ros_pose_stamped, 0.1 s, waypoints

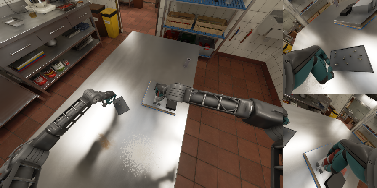R 546 -115 925, -3 0 -100, 98 21 -3, 27, tips 15 26 124, 24 67 125, 6 68 126, -11 43 56. L 573 239 795, -8 4 -100, -88 47 8, 2, tips 18 -35 107, 18 -59 108, 7 -44 74, -10 -40 66. Base. Head 1 58. Camera 228 1 1477, 52 1 -85, 1 -100 0
right_pose: {position: {x: 0.5458, y: -0.1150, z: 0.9252}, orientation: {x: -0.629, y: -0.777, z: 0.009, w: 0.009}}
right_gripper: {position: 0.0268}
right_thumb: {thumb_x: 0.0152, thumb_y: 0.0259, thumb_z: 0.1243}
right_index: {index_x: 0.0242, index_y: 0.0671, index_z: 0.1251}
right_middle: {middle_x: 0.0064, middle_y: 0.0682, middle_z: 0.1256}
right_ring: {ring_x: -0.0105, ring_y: 0.0429, ring_z: 0.0557}
left_pose: {position: {x: 0.5731, y: 0.2387, z: 0.7945}, orientation: {x: 0.512, y: -0.858, z: -0.035, w: 0.024}}
left_gripper: {position: 0.0019}
left_thumb: {thumb_x: 0.0175, thumb_y: -0.0347, thumb_z: 0.1066}
left_index: {index_x: 0.0181, index_y: -0.0594, index_z: 0.1079}
left_middle: {middle_x: 0.0067, middle_y: -0.0438, middle_z: 0.0745}
left_ring: {ring_x: -0.0100, ring_y: -0.0404, ring_z: 0.0660}
base: {forward: 0.0000, left: 0.0000, turn_left: 0.000}
head: {pan: 0.012, tilt: 1.020}

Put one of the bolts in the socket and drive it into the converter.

right_pose: {position: {x: 0.5442, y: -0.1144, z: 0.9262}, orientation: {x: -0.629, y: -0.777, z: 0.012, w: 0.012}}
right_gripper: {position: 0.0122}
right_thumb: {thumb_x: 0.0183, thumb_y: 0.0569, thumb_z: 0.1133}
right_index: {index_x: 0.0218, index_y: 0.0522, index_z: 0.1202}
right_middle: {middle_x: 0.0063, middle_y: 0.0540, middle_z: 0.1193}
left_pose: {position: {x: 0.5734, y: 0.2387, z: 0.7947}, orientation: {x: 0.512, y: -0.858, z: -0.035, w: 0.023}}
left_thumb: {thumb_x: 0.0173, thumb_y: -0.0352, thumb_z: 0.1062}
left_index: {index_x: 0.0180, index_y: -0.0597, index_z: 0.1077}
left_middle: {middle_x: 0.0066, middle_y: -0.0439, middle_z: 0.0747}
left_ring: {ring_x: -0.0100, ring_y: -0.0404, ring_z: 0.0661}
base: {forward: 0.0001, left: 0.0000, turn_left: 0.000}
head: {pan: 0.023, tilt: 1.024}
